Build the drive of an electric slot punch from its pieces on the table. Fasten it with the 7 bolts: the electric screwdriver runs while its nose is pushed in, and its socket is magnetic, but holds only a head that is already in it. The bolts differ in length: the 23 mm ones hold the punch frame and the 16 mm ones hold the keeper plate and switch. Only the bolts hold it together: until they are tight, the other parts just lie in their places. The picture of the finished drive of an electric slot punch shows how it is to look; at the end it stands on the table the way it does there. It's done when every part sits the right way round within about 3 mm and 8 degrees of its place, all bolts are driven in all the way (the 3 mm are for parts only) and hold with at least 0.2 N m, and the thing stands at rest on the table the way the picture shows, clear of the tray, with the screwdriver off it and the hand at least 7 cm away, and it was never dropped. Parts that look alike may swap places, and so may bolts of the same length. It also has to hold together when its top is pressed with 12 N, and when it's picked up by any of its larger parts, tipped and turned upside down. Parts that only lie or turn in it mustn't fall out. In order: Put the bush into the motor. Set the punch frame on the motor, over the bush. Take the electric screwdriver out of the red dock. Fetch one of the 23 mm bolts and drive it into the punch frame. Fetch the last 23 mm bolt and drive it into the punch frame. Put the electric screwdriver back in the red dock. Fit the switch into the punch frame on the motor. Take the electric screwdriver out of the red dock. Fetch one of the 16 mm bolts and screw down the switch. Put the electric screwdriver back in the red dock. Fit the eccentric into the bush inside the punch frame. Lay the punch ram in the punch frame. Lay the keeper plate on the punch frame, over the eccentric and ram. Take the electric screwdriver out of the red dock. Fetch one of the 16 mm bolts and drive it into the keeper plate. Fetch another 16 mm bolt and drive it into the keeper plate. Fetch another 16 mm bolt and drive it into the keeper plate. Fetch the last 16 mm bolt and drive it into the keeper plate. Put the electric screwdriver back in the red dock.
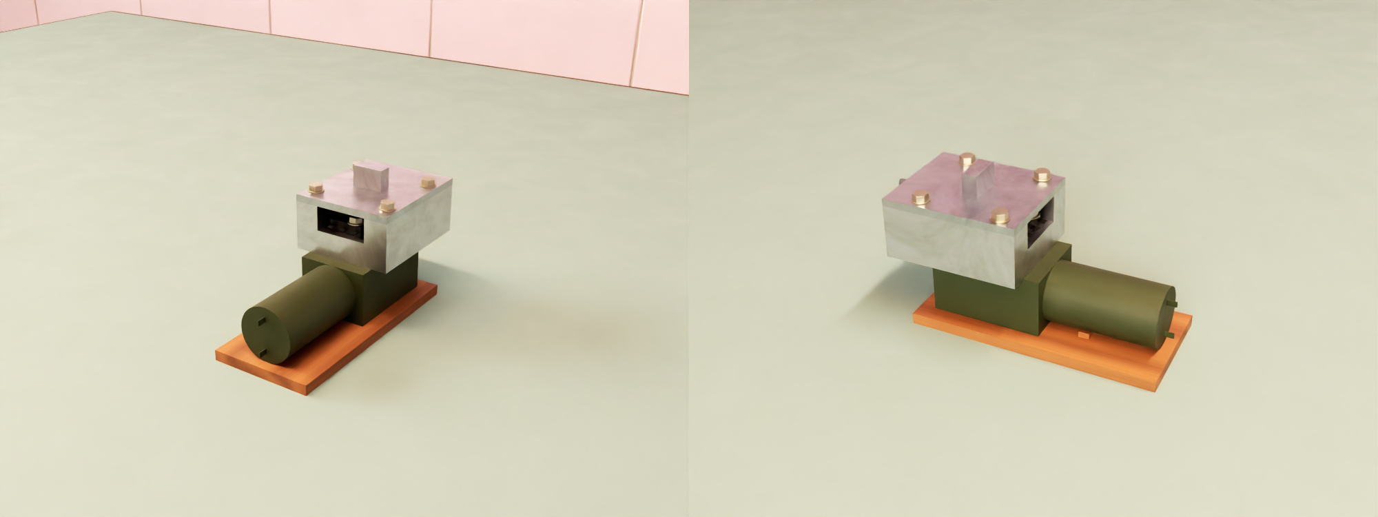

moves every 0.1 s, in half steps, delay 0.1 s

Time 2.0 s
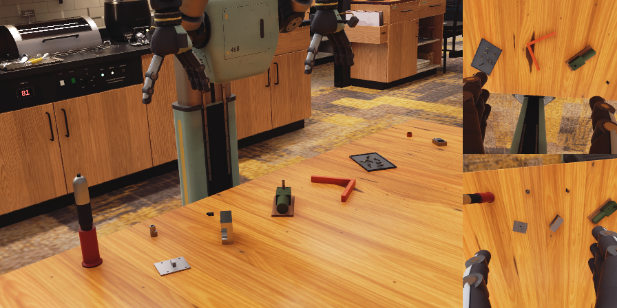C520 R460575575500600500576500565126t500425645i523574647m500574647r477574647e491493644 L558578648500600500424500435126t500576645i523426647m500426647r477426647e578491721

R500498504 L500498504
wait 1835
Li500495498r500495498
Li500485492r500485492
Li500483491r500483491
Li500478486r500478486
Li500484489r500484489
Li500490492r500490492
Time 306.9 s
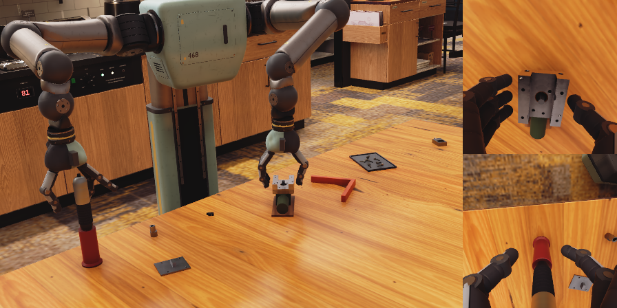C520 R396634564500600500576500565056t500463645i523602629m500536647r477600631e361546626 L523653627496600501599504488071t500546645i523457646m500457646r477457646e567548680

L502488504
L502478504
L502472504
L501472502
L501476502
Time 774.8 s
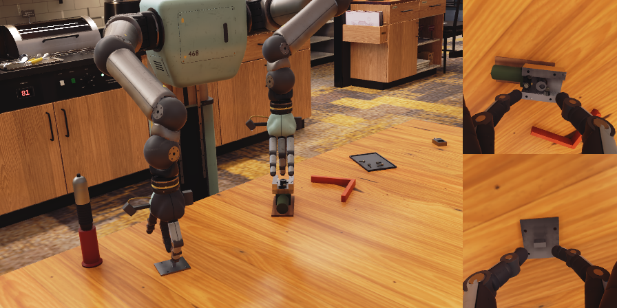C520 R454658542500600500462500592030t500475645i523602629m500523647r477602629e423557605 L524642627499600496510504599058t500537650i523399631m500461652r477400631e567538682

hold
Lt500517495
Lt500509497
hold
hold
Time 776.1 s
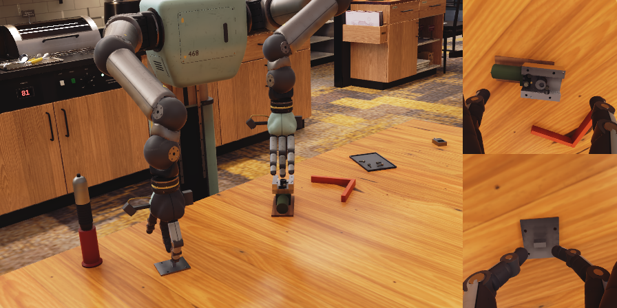C520 R454658542500600500462500592030t500475645i523602629m500523647r477602629e423557605 L524641627499600496511504599126t500576645i523399631m500427647r477397629e568537682

L543488535500516500500t500491500m500509500
L564496549500518500500t500490500m500510500
L574506557502520499500t500490500m500510500
L580510559502520499500t500491500m500510500e551494555
L580510559500520500500t500493500m500511500
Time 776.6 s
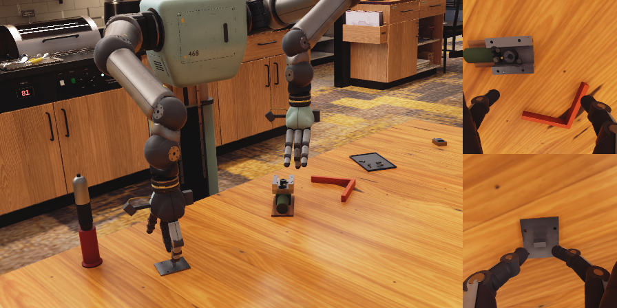C520 R454658543500600500462500592030t500475645i523602629m500523647r477602629e423557605 L540640638499600496528504596104t500562645i523400631m500441647r477397629e578534692

L581508561502522499500t500494500m500511500
L584508564501522497500t500494500m500511499e548496566
L584508564501520497500t500493499m500511494
L583508562500520500500t500492499m500511489e545514574
L582510563500520500500t500491499m500510486e546530580
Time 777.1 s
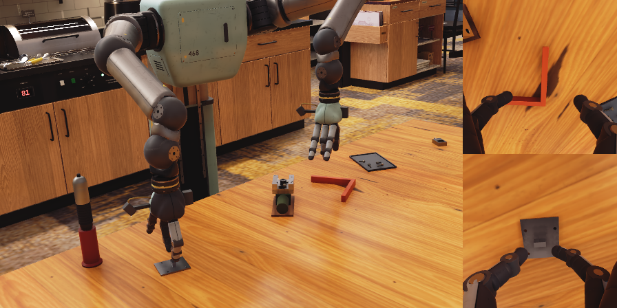C520 R454658543500600500462500592030t500475645i523602629m500523647r477602629e423557605 L563643655500600496547503588076t500553645i523400631m500459643r477397629e592532711

L580510564502520499500t500491496m500509489e539538581
L579508562502520499500t500491493m500504494
L580508559501520497500t500491490m500504498e523528575
L580506559501522497500t500491488
L579508562502522499500t500491490
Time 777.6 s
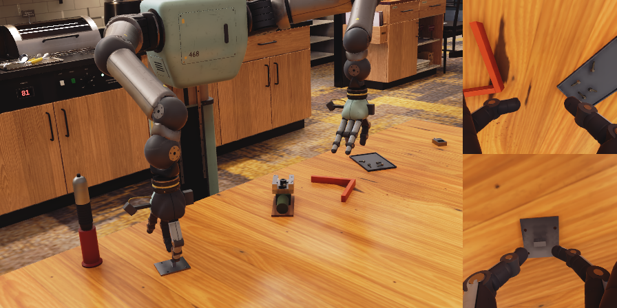C520 R454658543500600500462500592030t500475645i523602629m500523647r477602629e423557605 L585646671499600497563503578051t500539637i523400631m500470631r477397629e603540736

L581510561502520499500t500494498m500503500
L581512561499520498500t500499504i500500499m500508498r500504503e507528565
L580508559499520498500t500496503i500503502m500514495r500506505
L582508563502520499500t500492498i500505504m500515494r500506505
L580510559502522499500t500500497i500501500m500493502r500501501
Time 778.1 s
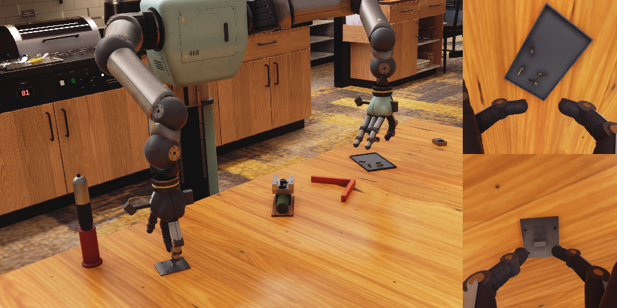C520 R454658543500600500462500592030t500475645i523602629m500523647r477602629e423557605 L608649688499600498577502564032t500531633i523405635m500481627r477402632e605546756

L582508558501522497500t500501496i500490492r500495496
L582508558501520497500t500502498
L582508560501520497500
L580512559501522497500i500496496
L580514559502522499500i500497498
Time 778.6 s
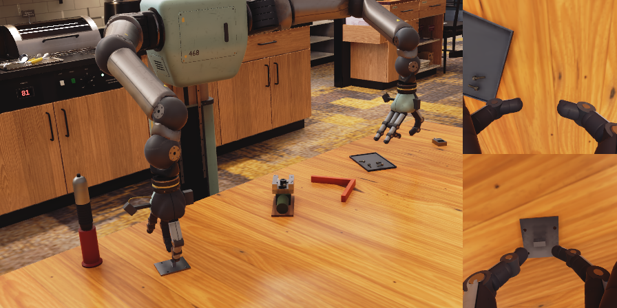C520 R454658543500600500462500592030t500475645i523602629m500523647r477602629e423557605 L631652704500600498588501547040t500530629i523399631m500472630r477398630e604549767

L579512562500522500500e500518504
L581510561499520498500i500498498
L581510561501520497500
L579508557501520497500
L573512554502520499500
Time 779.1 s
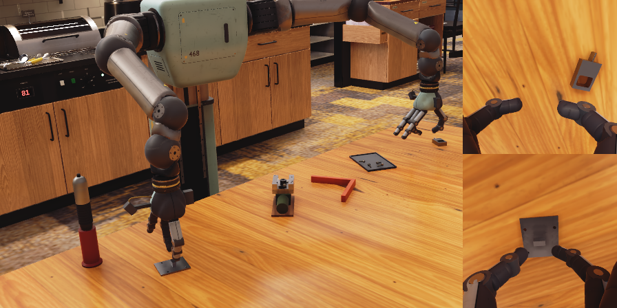C520 R454658543500600500462500592030t500475645i523602629m500523647r477602629e423557605 L654656721499600499596501528040t500530629i523397629m500472630r477398629e604553768

L563516547502518499500e506524457
L544520532501512497500
L527522523501508497500
L512516510
L500510504
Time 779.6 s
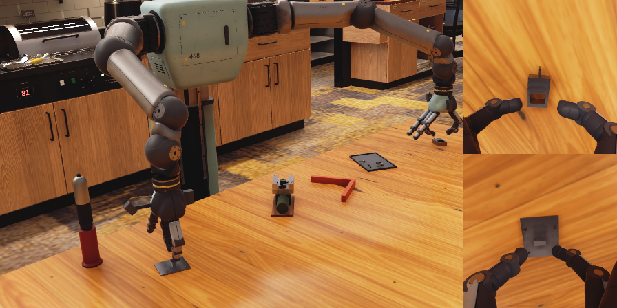C520 R455658543500600500462500592030t500475645i523602629m500523647r477602629e422557605 L668662731499600500599501516040t500530629i523397629m500472630r477398629e605557760

hold
L496498502
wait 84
L496498502
L496500502
L495504503
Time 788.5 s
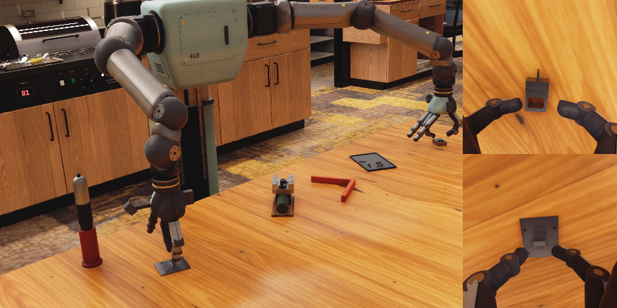C520 R454658543500600500462500592030t500475645i523602629m500523647r477602629e422557605 L668663731500600500599500516040t500530629i523397629m500472630r477398629e605558759

L492510502
L491512504e498514501
L493508503500498500500
L495504503
L496500500
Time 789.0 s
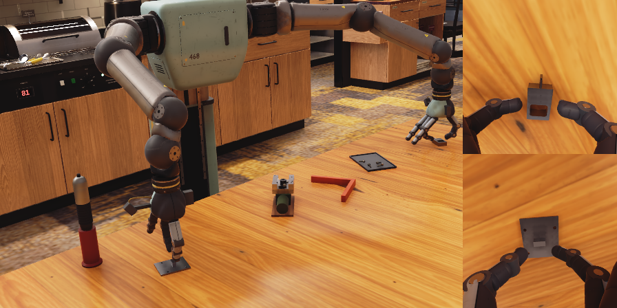C520 R454658543500600500462500592030t500475645i523602629m500523647r477602629e422558605 L667666732500600500599500516040t500530629i523397629m500472630r477398629e605560760

L496500502
hold
hold
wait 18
Lt500497500m500502500
Lt500494500m500505500
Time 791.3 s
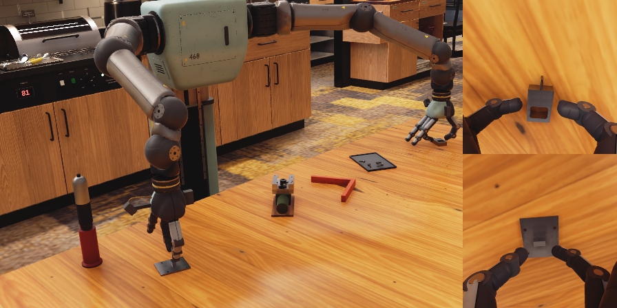C520 R454658543500600500462500592030t500475645i523602629m500523647r477602629e422558605 L667666732500600500599500517040t500530629i523397629m500472630r477398629e605561760

Lt500491500m500509500
Lt500489500m500511500
Lt500491500m500507500
Lt500499500m500501500
Lt500502498i500502502m500505497r500502501
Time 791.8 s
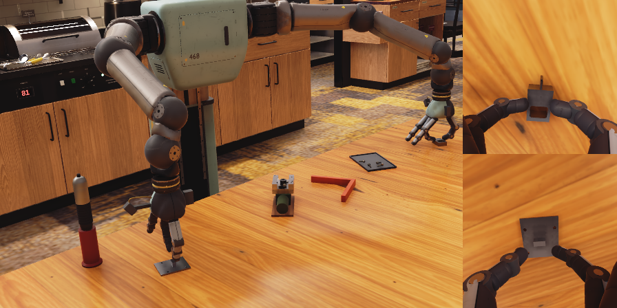C520 R454658543500600500462500592030t500475645i523602629m500523647r477602629e422558605 L667666732500600500599500517024t500521630i523397629m500479631r477398629e605561760

Li500506505m500506497r500504503
Lt500499498m500507498r500506505
Li500505504
Lt500497499i500506504r500505504
Lt500496499i500506505m500507498r500506505
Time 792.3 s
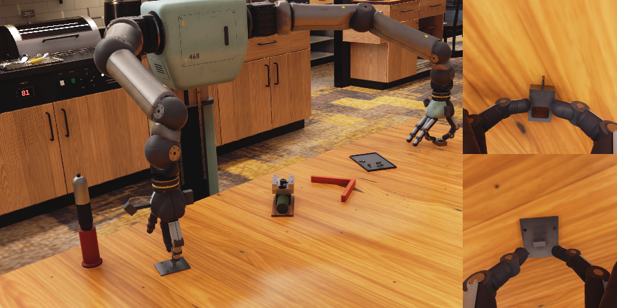C520 R454658543500600500462500592030t500475645i523602629m500523647r477602629e422558605 L666666732500600500599500517024t500523629i523403634m500482630r477403634e605561760

Lt500495498i500507504m500508497r500506504
Li500505504m500509497
Lt500494497i500503502m500510496
Li500504502m500511495r500505503
Lt500493497i500501501m500512495r500507504
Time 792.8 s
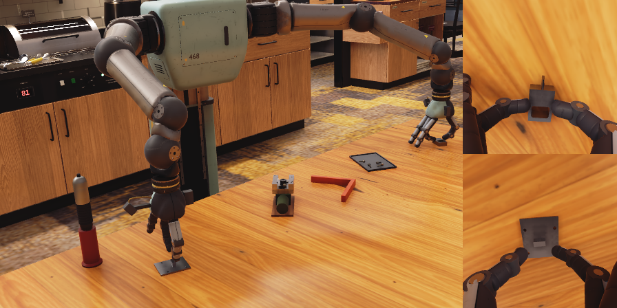C520 R454658543500600500462500592030t500475645i523602629m500523647r477602629e422558605 L666666732500600500599500517023t500523629i523411640m500481630r477410639e605561760

Li500503502r500507504
Li500504502r500506503
Li500501500r500505502
Li500501500
Li500503502r500504502
Li500505503
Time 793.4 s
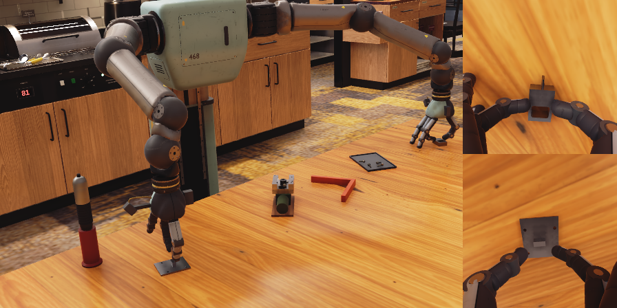C520 R454658543500600500462500592030t500475645i523602629m500523647r477602629e422558605 L666666732500600500599500517023t500523629i523415642m500482631r477419643e605561760

Li500504502
Li500501500
Li500501500m500512494
L498500501499500498500i500503501
Li500504502
Li500504502
hold
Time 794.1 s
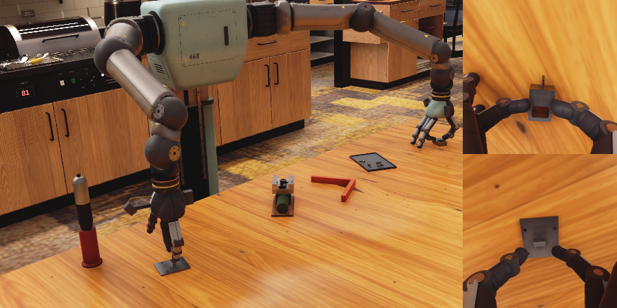C520 R454658543500600500462500592030t500475645i523602629m500523647r477602629e422558605 L666666732500600499599500517023t500523629i523419644m500482631r477420644e605561760

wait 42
L498498501
L498492501
L497482499
L488468493499502498500
L473458482500504500500
L450462466500506500500
